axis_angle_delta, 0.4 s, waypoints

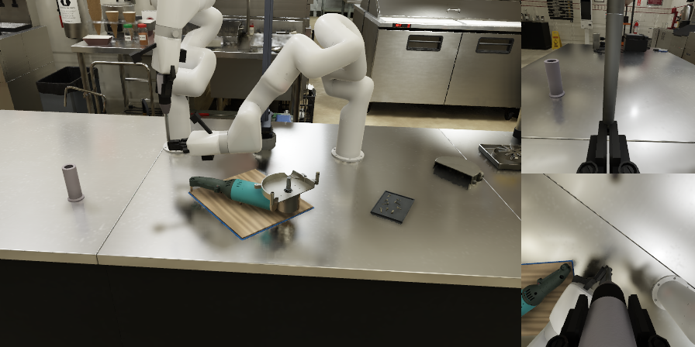R 299 -300 315, 12 -15 -98, -81 -59 -1, 37. L 298 -278 123, -1 -99 -11, -100 0 5, 2. Camera 1468 48 674, -88 -3 -48, -5 100 3

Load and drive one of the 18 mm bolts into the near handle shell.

right position: 0.0 -0.1 0.1; rotation: 0.00 0.01 1.00 42.9; gripper: 0.0
left position: 0.1 0.0 0.0; rotation: -0.01 0.32 0.95 0.1; gripper: 0.0
